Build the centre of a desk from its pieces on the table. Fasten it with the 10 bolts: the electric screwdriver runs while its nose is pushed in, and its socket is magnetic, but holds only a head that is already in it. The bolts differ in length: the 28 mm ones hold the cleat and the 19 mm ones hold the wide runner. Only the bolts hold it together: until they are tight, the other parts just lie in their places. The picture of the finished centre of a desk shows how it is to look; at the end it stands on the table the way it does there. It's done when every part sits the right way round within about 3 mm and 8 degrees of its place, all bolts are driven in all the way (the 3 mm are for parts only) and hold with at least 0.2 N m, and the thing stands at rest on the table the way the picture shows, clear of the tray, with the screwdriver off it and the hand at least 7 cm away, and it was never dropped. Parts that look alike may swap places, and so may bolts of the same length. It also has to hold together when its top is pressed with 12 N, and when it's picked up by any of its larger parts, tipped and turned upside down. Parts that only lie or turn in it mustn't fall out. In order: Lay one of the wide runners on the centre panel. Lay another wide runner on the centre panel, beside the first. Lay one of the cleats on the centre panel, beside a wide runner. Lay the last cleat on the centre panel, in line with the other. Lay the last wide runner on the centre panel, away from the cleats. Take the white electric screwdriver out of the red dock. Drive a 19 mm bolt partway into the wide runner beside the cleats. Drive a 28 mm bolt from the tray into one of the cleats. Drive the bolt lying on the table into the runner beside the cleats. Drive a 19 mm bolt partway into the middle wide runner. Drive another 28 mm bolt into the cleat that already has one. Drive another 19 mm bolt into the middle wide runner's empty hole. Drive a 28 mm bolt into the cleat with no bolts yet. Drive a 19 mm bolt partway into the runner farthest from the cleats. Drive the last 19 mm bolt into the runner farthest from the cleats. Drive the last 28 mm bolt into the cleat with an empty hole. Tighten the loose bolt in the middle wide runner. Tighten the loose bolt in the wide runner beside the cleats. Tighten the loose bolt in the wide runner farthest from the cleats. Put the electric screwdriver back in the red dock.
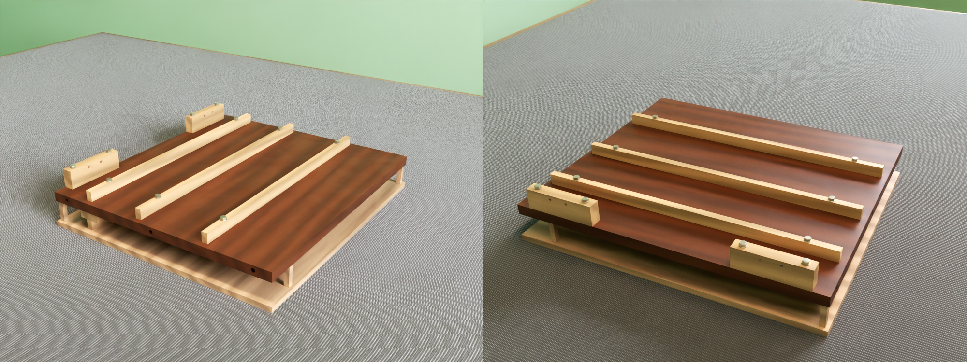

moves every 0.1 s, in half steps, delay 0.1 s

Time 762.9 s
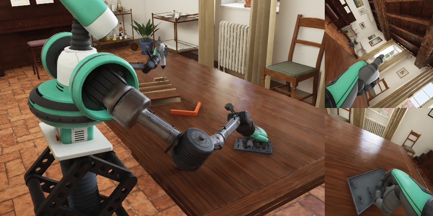C524 R581675531494597524595498532002t517535606i518560608m506543575r490540567l479539560e514619441 L505612717590475535538511408000t569406579i521464578m505471567r489473564l473467569e410609626

hold
hold
hold
hold
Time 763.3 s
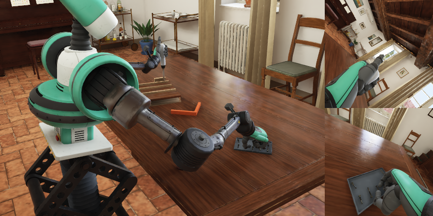C524 R581675531494597524595498532002t517535606i518560608m506543575r490540567l479539560e514619441 L505612717590475535538511408000t569406579i521464578m505471567r489473564l473467569e410609626

hold
hold
hold
hold
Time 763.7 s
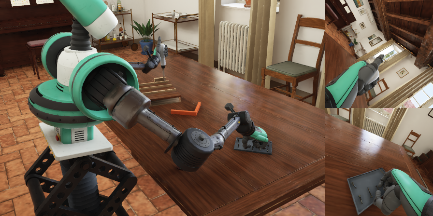C524 R581675531494597524595498532002t517535606i518560608m506543575r490540567l479539560e514619441 L505612717590475535538511408000t569406579i521464578m505471567r489473564l473467569e410609626

hold
hold
hold
hold
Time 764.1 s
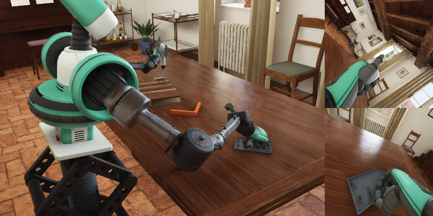C524 R581675531494597524595498532002t517535606i518560608m506543575r490540567l479539560e514619441 L505612717590475535538511408000t569406579i521464578m505471567r489473564l473467569e410609626

hold
hold
hold
hold
